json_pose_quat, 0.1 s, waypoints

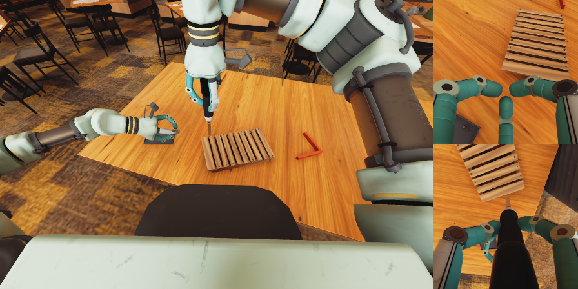R 440 38 329, 1 1 -100, -82 57 0, 22, tips 0 -15 146, 22 12 146, -13 8 146. L 490 174 143, 36 -75 -55, -64 -63 44, 11, tips 0 14 133, 12 -7 133, -12 -7 133. Base. Camera 99 4 592, 58 1 -81, 2 -100 0
{"right": {"position": [0.440, 0.038, 0.329], "rotation": [0.005, -0.462, 0.887, 0.003], "gripper": 0.022, "thumb": [0.000, -0.015, 0.146], "index": [0.022, 0.012, 0.146], "middle": [-0.013, 0.008, 0.146]}, "left": {"position": [0.490, 0.174, 0.143], "rotation": [0.352, 0.846, -0.247, 0.314], "gripper": 0.011, "thumb": [0.000, 0.014, 0.133], "index": [0.012, -0.007, 0.133], "middle": [-0.012, -0.007, 0.133]}, "base": [0.000, 0.000, 0.000]}

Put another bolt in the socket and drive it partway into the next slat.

{"right": {"position": [0.417, -0.004, 0.304], "rotation": [0.003, -0.468, 0.884, 0.003], "gripper": 0.007, "thumb": [0.001, 0.003, 0.136], "index": [-0.005, -0.003, 0.130], "middle": [0.012, -0.003, 0.129]}, "left": {"position": [0.510, 0.197, 0.119], "rotation": [0.236, 0.925, -0.178, 0.237], "index": [0.013, -0.007, 0.132], "middle": [-0.012, -0.007, 0.132]}}
